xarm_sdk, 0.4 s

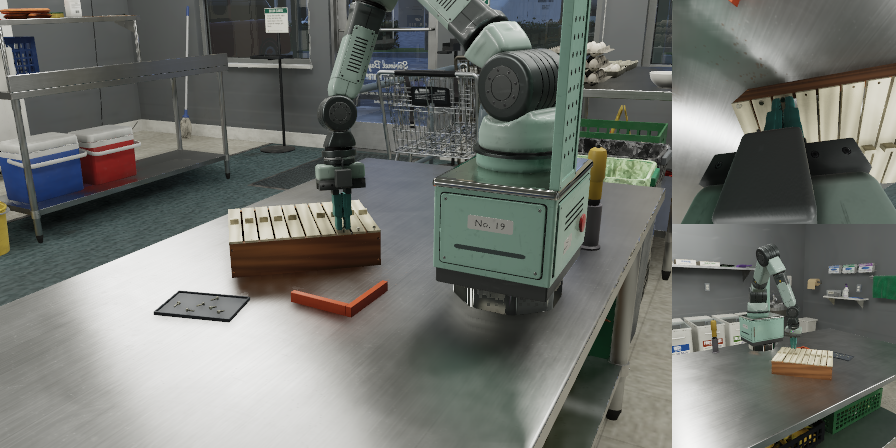R 341 24 93, -11 12 -99, 75 66 0, 6. Camera -332 1118 513, 51 -80 -31, -85 -53 -3
arm.set_servo_cartesian([341.1, 24.1, 93.1, -179.9, -9.1, 131.4])
arm.set_gripper_position(56)

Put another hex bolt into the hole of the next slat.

arm.set_servo_cartesian([341.2, 24.0, 93.2, -179.9, -9.1, 131.4])
arm.set_gripper_position(191)
